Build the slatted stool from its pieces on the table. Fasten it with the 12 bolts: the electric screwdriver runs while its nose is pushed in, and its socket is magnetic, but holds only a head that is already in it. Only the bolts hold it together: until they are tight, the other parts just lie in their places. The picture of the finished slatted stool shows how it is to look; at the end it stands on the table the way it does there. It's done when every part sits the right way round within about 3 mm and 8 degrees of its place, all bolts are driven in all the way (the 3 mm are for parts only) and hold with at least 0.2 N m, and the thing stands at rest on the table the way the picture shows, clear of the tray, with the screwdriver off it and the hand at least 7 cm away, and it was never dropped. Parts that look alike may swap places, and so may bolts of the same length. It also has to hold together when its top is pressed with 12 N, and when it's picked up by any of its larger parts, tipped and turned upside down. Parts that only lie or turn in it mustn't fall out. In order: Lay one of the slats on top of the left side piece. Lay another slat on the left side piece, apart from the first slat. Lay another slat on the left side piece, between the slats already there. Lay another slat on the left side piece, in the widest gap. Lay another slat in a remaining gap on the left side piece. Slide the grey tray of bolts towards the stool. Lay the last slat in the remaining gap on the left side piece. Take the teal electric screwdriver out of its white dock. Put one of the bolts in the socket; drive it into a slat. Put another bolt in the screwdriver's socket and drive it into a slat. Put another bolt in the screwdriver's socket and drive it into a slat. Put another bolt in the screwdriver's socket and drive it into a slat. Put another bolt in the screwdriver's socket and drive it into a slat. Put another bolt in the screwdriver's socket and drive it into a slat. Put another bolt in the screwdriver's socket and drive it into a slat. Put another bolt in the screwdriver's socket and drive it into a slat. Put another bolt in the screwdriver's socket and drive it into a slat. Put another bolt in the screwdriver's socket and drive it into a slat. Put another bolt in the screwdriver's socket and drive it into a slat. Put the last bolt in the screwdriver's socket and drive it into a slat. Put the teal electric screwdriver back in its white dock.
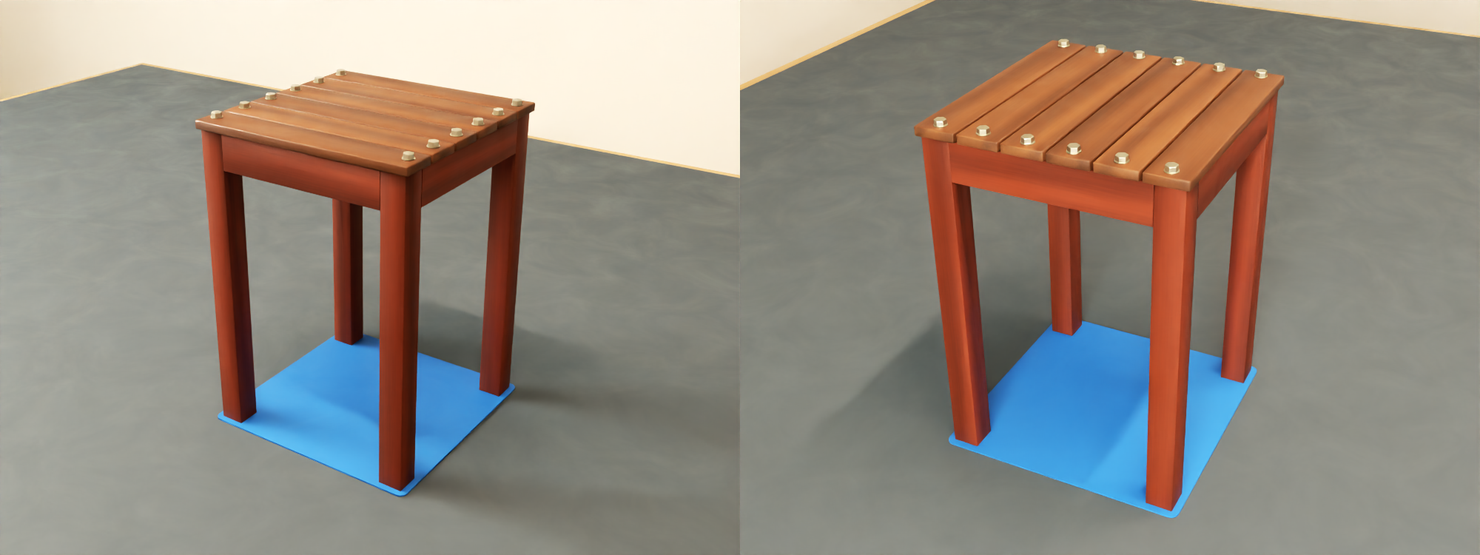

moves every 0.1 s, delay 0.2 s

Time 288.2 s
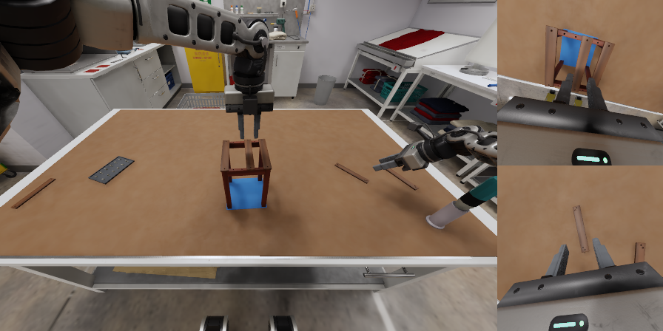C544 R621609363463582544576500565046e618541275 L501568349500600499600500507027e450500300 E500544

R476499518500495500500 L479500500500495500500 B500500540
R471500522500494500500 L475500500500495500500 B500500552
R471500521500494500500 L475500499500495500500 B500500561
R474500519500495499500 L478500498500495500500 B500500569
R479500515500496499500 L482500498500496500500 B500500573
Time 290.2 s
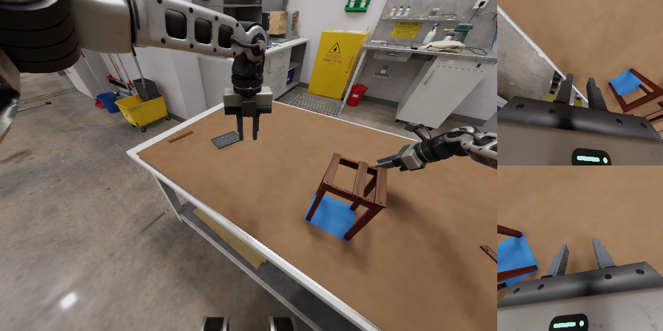C544 R619610361462582544576500565046e615543273 L498570347501600499600499507027e446502298 E500544

hold
hold
hold
hold
L500500500
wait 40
R503500497499501500500
R506501492498502499500
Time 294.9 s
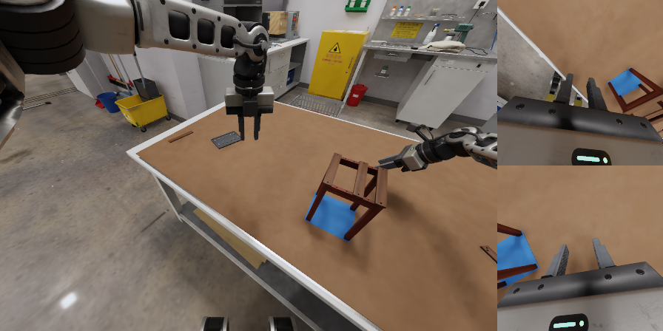C544 R619610361462582544576500565046e615543272 L499570347501600499600499507027e447502298 E500544

R513502485497504498500
R520503477495505498500
R525504468493507497500
R529505462492509497500
R532506459491510497500
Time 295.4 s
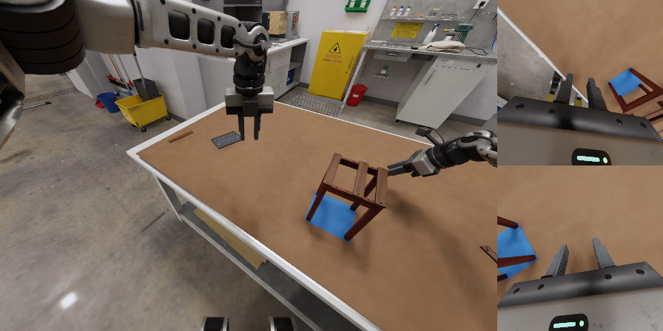C544 R627612351469586540581502559046e620540265 L499570347501600499600499507027e447502298 E500544

R533506458491509496500
R532505459490509496500
R532504459490510496500
R532503458491510496500
R533503457491509496500
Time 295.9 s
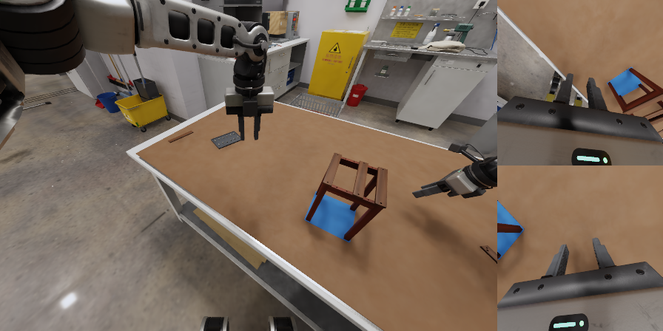C544 R644614329481594529590505542046e626537252 L499570347501600499600499507027e447502298 E500544

R534503458491509496500
R533504458490509496500
R533504458490510496500
R533504459491510496500
R531504460491509497500
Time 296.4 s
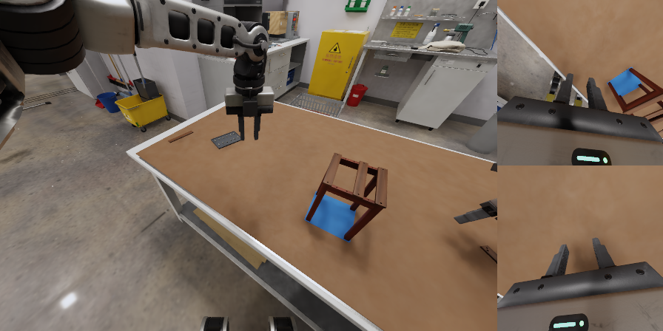C544 R662616306492599515597504525046e628536242 L499570347501600499600499507027e447502298 E500544

R529504460491509497500
R525504465492508497500
R520503473494506497500
R512502484496503498500
R505501493
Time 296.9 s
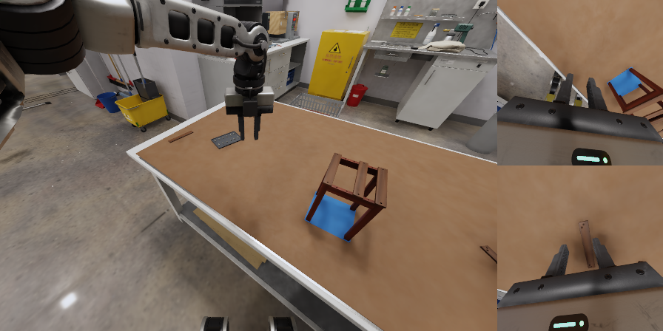C544 R676618287499600502600501510046e628536240 L499570347501600499600499507027e447502298 E500544

R501500499
hold
hold
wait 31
R500503500
R500509501
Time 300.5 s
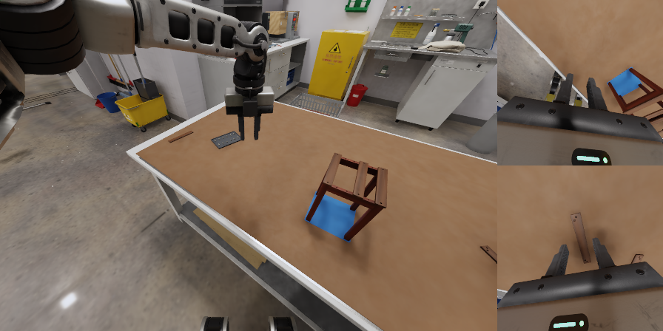C544 R678618285500600500600500509046e628536240 L499570347501600499600499507027e447502298 E500544

R500518502500500501500
R500525503
R500528502
R500526501500500499500
R500519500
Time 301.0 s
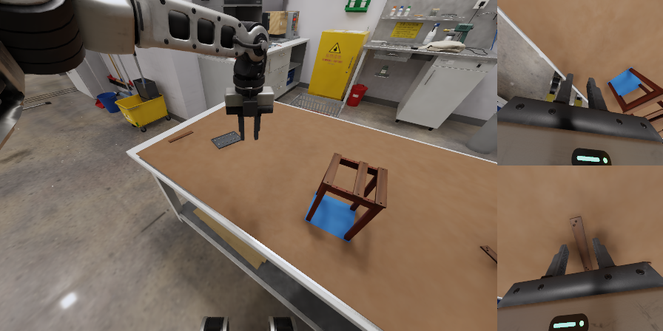C544 R678628286499600500600501509046e627541247 L499570347501600499600499507027e447502298 E500544

R500510500
hold
hold
hold
hold
hold
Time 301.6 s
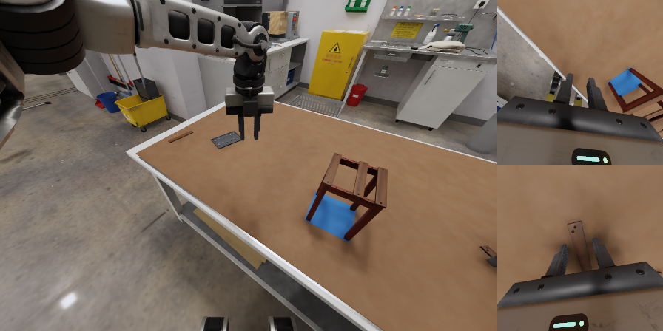C544 R678634286500600500600500509046e625545250 L499570347501600499600499507027e447502298 E500544

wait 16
R500500500500500500497
hold
R500500500500500500497
hold
R500500500500500500497
hold
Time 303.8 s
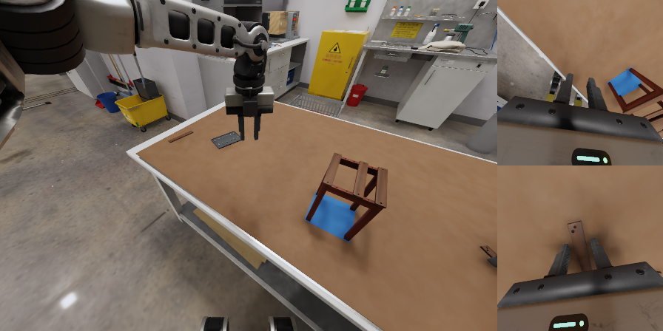C544 R678634286500600500600500509037e625545250 L499570347501600499600499507027e447502298 E500544

R500500500500500500497
hold
R500500500500500500497
hold
R500500500500500500497
